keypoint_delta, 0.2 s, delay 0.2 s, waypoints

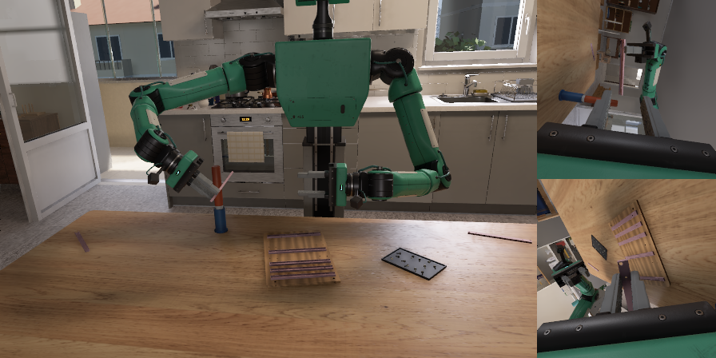R -170 378 1022, 75 65 -9, -62 75 24, 14. L 78 365 1030, -99 0 14, 0 -100 0, 42. Base. Camera 606, -1 32 95, 100 4 0

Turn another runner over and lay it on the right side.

R577549491538380498570387485 L501500500500500501500500500 B500500500
